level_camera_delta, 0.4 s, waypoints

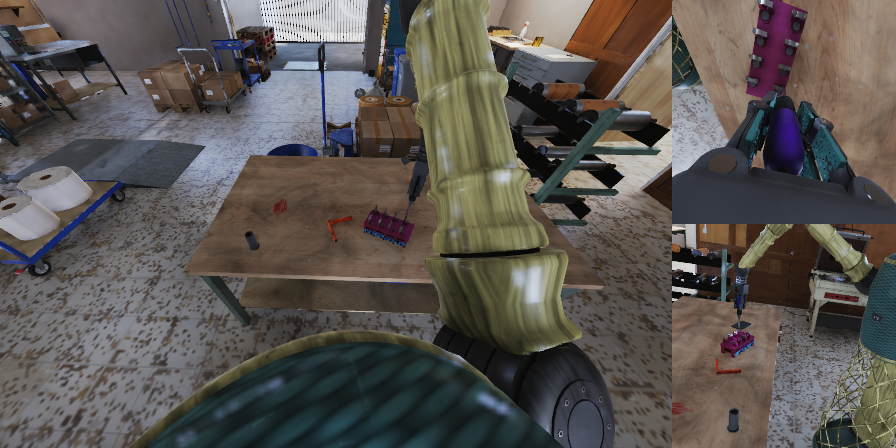R 334 588 752, -1 100 0, 47 1 88, 29. Base. Head -27 47. Camera 1618, 0 73 68, 100 0 0

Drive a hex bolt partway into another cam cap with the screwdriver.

R499501500500500500485 B500500500
